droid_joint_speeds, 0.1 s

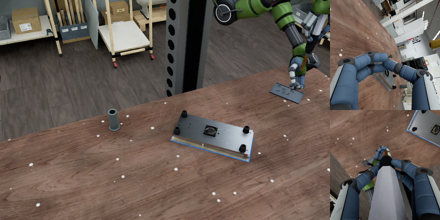R joints -12 33 101 30 -103 144, 623 -55 1179, 3 -1 -100, -47 -88 -1, 19, tips 0 -16 145, 12 20 146, -12 18 146. L joints -8 25 34 117 -89 21, 623 -68 963, 48 -86 -21, -38 -41 83, 0, tips 0 4 129, 12 -4 131, -12 -4 131. Torso joints 743. Base. Camera 1071 -1044 1683, -59 44 -68, 59 81 2

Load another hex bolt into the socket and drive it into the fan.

[0.00, 0.00, 0.00, 0.00, 0.00, 0.00, 0.97, 0.000, 0.000, 0.000, 0.000, 0.000, 0.000, 0.000, 0.000, 0.000, 0.00, 0.00, 0.00, 0.00, 0.00, 0.00, 1.00, 0.000, 0.000, 0.000, 0.000, 0.000, 0.000, 0.000, 0.000, 0.000, 0.000, 0.000, 0.000, 0.00]
